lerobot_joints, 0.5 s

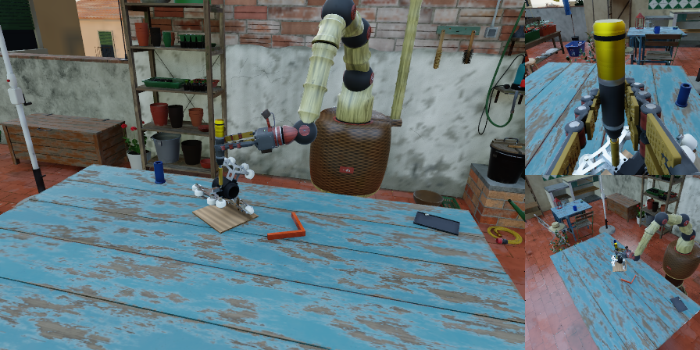R joints 16 34 29 92 -109 68 -24, 624 -418 286, 19 -96 -20, -98 -19 1, 30. Torso joints 283. Base. Camera 1643 -17 664, -89 -22 -41, -25 97 2
{"j1.pos": 15.8, "j2.pos": 34.3, "j3.pos": 28.5, "j4.pos": 92.2, "j5.pos": -109.3, "j6.pos": 67.7, "j7.pos": -24.0, "grip.pos": 23, "t1.pos": 282.9, "forward.pos": 0.0, "left.pos": 0.0, "turn_left.pos": 0.0}

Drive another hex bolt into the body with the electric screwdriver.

{"j1.pos": 15.8, "j2.pos": 35.1, "j3.pos": 28.8, "j4.pos": 91.7, "j5.pos": -109.5, "j6.pos": 68.0, "j7.pos": -23.5, "grip.pos": 0, "t1.pos": 283.0, "forward.pos": 0.0, "left.pos": 0.1, "turn_left.pos": 0.0}
